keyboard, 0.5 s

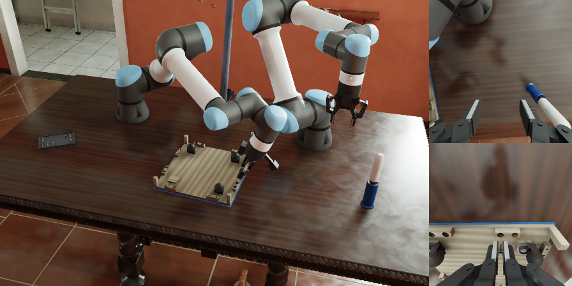R 106 999 1284, -35 93 12, -33 0 -94, 6. L 448 799 1325, 0 100 0, 94 0 -33, 56. Camera 1075, 0 56 83, 100 -1 0

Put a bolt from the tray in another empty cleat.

R> a1 f12 w1 x6
